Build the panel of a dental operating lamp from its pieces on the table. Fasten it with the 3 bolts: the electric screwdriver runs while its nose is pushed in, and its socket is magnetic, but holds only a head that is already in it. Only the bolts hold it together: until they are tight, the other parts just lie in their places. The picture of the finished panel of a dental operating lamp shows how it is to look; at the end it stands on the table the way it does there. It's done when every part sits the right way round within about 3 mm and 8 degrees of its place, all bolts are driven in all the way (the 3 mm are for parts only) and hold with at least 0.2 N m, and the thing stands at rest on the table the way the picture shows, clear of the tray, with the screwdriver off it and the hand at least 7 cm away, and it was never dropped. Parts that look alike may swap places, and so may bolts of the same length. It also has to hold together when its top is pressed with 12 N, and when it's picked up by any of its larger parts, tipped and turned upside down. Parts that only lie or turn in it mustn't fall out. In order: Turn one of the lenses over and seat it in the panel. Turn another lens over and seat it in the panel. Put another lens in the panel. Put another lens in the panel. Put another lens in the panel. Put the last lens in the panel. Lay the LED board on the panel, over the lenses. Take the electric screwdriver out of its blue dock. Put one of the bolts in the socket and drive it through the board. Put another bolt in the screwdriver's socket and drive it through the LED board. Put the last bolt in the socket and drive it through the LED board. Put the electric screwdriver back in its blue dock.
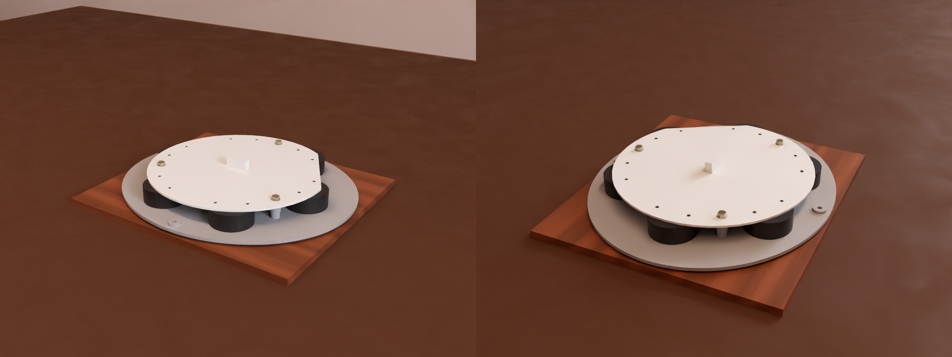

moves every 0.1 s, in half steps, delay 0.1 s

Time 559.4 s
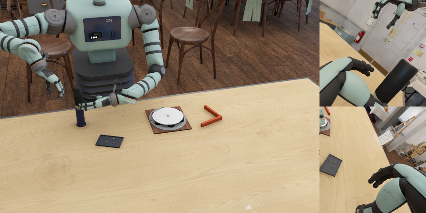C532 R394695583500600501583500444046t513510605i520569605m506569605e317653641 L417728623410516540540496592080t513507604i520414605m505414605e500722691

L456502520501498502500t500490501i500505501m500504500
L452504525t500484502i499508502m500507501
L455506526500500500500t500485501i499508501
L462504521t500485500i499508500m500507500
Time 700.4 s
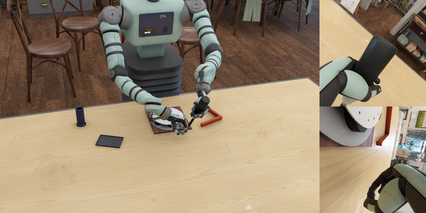C532 R533753594537569437586500551000t515533590i516543592m505536559e452711664 L538708568428534439432448551000t513463603i519450603m505458603e571687680

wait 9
L497500507
L496506509502502499500
L495516510502504499500
L492524514501504497500
L491528515501504497500
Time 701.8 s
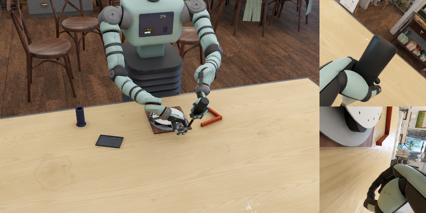C532 R533753594537569437586500551000t515533590i516543592m505536559e452711664 L537711569427534440433448552000t513463603i519450603m505458603e571689680

L491528515502504499500
L491524515
L492518514500502500500
L495510510
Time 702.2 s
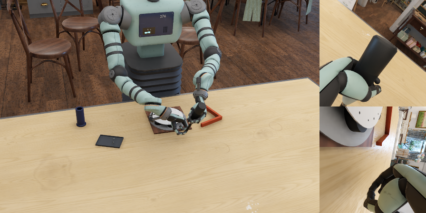C532 R533753594537569438586500552000t515533590i516543592m505536559e452711664 L535718572426535442434448553000t513463603i519450603m505458603e571692682

L495504508
hold
hold
L500496504
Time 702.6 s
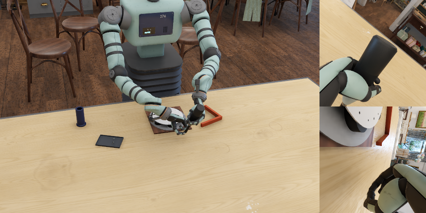C532 R533753594537569437586500551000t515533590i516543592m505536559e452711664 L534720573426535443434448554000t513463603i519450603m505458603e570694683

hold
hold
Ri500498499
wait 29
Lm499504498
hold
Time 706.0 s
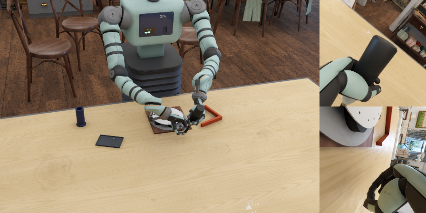C532 R533753594537569437586500551000t515533590i516543592m505536559e452711664 L534720573426535443434448554000t513463603i519450603m505458603e570694683

hold
hold
Lm500503499
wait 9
Lt500491496
hold
hold
Lt499492497
hold
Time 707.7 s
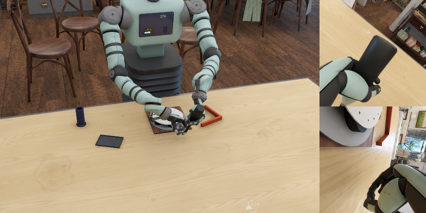C532 R533753594537569437586500551000t515533590i516543592m505536559e452711664 L534720573426535443434448554000t512463602i519450603m504458603e570694683

hold
hold
hold
hold
hold
hold
Li500503499
hold
hold
hold
Lt500492498
hold
Lt500492497
hold
hold
hold
Lm500504498
hold
hold
hold
hold
Lt501492497
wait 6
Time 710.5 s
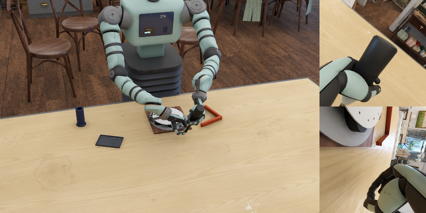C532 R533753594537569437586500551000t515533590i516543592m505536559e452711664 L534720573426535443434448554000t512463602i520451603m504458603e570694683

hold
hold
hold
hold
hold
hold
hold
hold
hold
hold
hold
Lt500493497
hold
hold
hold
Lt500493498
hold
hold
Lt500492497
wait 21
Li499503499
hold
hold
hold
hold
hold
Lm501504498
hold
hold
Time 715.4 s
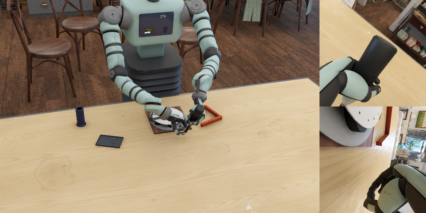C532 R533753594537569437586500551000t515533590i516543592m505536559e452711664 L534720573426535443434448554000t512463602i519451603m505458603e570694683

Lm499505497
hold
hold
Lt499492497m500504498
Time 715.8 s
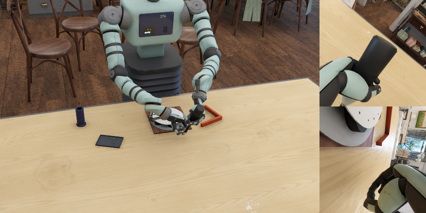C532 R533753594537569437586500551000t515533590i516543592m505536559e452711664 L534720573426535443434448554000t512463602i519451603m504459603e570694683

Lm501503499
hold
hold
Lm499505497
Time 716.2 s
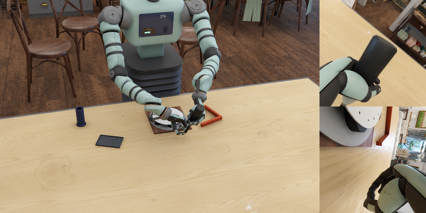C532 R533753594537569437586500551000t515533590i516543592m505536559e452711664 L534720573426535443434448554000t512463602i519451603m505458603e570694683

hold
hold
Lm500504498
Lm501503499
